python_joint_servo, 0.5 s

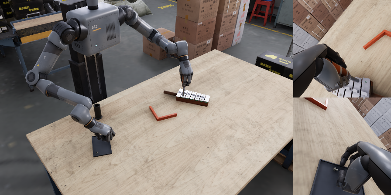R joints -13 46 -9 108 59 -50 -27, 458 -335 21, 1 3 -100, 81 58 3, 3, tips 17 33 107, 25 60 109, 6 44 75, -13 40 66. L joints 11 47 -20 113 46 -65 4, 557 242 148, -1 3 -100, -86 50 2, 21, tips 16 -27 123, 25 -63 124, 6 -65 123, -14 -43 56. Torso joints 704. Base. Camera 1245 -892 991, -53 60 -59, 75 66 -1
right.servo_j([-0.221, 0.795, -0.151, 1.888, 1.035, -0.873, -0.478])
right.gripper.move(0.003)
right.move_thumb(0.017, 0.033, 0.107)
right.move_index(0.025, 0.060, 0.109)
right.move_middle(0.006, 0.044, 0.075)
right.move_ring(-0.013, 0.040, 0.066)
left.servo_j([0.198, 0.827, -0.354, 1.974, 0.802, -1.140, 0.075])
left.gripper.move(0.021)
left.move_thumb(0.016, -0.027, 0.123)
left.move_index(0.025, -0.063, 0.124)
left.move_middle(0.006, -0.065, 0.123)
left.move_ring(-0.014, -0.043, 0.056)
torso.move(0.704)
base.move(0.000, 0.000, 0.000)

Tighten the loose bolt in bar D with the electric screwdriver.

right.servo_j([-0.217, 0.795, -0.153, 1.885, 1.033, -0.875, -0.475])
right.move_thumb(0.018, 0.033, 0.108)
right.move_index(0.025, 0.059, 0.109)
right.move_middle(0.006, 0.043, 0.075)
left.servo_j([0.194, 0.821, -0.362, 1.958, 0.804, -1.130, 0.068])
left.gripper.move(0.006)
left.move_thumb(0.020, -0.058, 0.111)
left.move_index(0.025, -0.052, 0.119)
left.move_middle(0.005, -0.048, 0.116)
left.move_ring(-0.013, -0.042, 0.056)
